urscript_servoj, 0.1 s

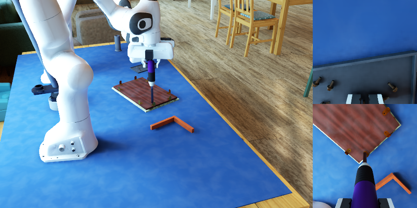R joints 20 -13 9 152 3 42 -37, 420 -163 220, 0 -1 -100, 90 -44 0, 32. L joints 11 26 -5 141 9 13 97, 525 323 17, 0 0 -100, 99 16 0, 10. Camera 60 -1442 758, 25 84 -49, 96 -29 -2
servoj([0.3531, -0.2356, 0.1526, 2.6522, 0.0470, 0.7261, -0.6512]) # right
rq_move(154) # right
servoj([0.1904, 0.4592, -0.0821, 2.4605, 0.1574, 0.2289, 1.6948]) # left
rq_move(224) # left

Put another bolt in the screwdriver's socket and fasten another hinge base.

servoj([0.3529, -0.2346, 0.1526, 2.6532, 0.0468, 0.7241, -0.6508]) # right
rq_move(254) # right
servoj([0.1906, 0.4624, -0.0820, 2.4588, 0.1576, 0.2280, 1.6950]) # left
